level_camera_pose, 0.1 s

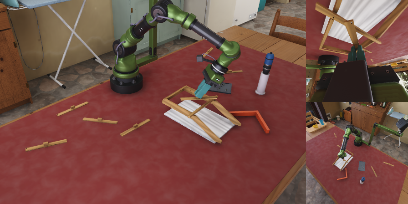R 197 643 966, -49 87 -5, 8 -1 -100, 7. Camera 771, 0 58 82, 100 -1 0
R549661491451587495508499400007

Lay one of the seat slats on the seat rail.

R549661492452587512474499404005
